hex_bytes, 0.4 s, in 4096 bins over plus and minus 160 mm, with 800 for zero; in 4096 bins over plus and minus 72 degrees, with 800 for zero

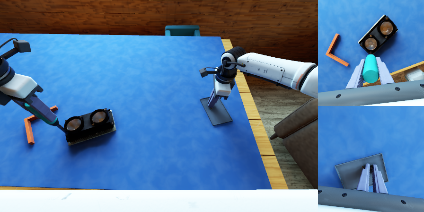R 244 590 414, -1 100 0, 16 0 99, 10. L -356 415 245, 1 100 0, 96 -1 -28, 33. Base. Head 0 56. Camera 606, 0 83 56, 100 0 0

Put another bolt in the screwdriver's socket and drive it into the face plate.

800800800800800800EBC800800800800800800FF1800800800800800
